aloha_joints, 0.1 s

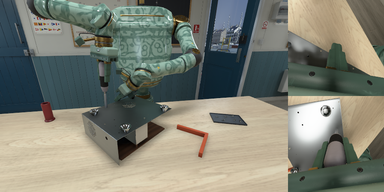R joints 107 42 -109 112 -117 100 -96, 427 -207 244, -5 -11 -99, -72 -68 11, 30. L joints 61 2 -85 75 114 -68 135, 333 -169 109, -39 -60 -70, -83 55 0, 0. Torso joints 360. Base. Camera 980 -120 364, -93 13 -35, 14 99 -1
[1.058, 0.030, -1.490, 1.311, 1.989, -1.185, 2.350, 0.00, 1.869, 0.738, -1.909, 1.950, -2.050, 1.746, -1.682, 0.28, 0.360, 0.000, 0.000, 0.000]

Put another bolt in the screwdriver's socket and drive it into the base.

[1.058, 0.032, -1.492, 1.297, 1.987, -1.191, 2.347, 0.00, 1.869, 0.736, -1.914, 1.944, -2.050, 1.751, -1.690, 0.00, 0.359, 0.000, 0.000, 0.000]
